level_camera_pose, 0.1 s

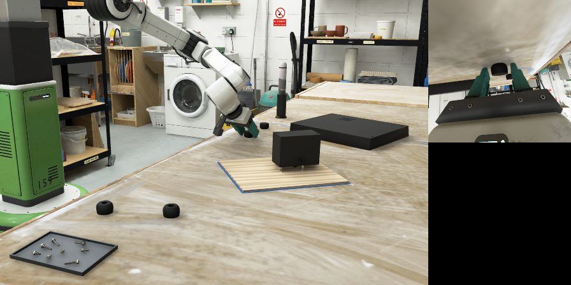R 119 355 1488, 45 68 58, -79 0 61, 47. Base. Camera 375, 0 26 97, 100 0 0
R530589622545568558421500561047 B500500500

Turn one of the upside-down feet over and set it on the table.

R530589622544568558421500561042
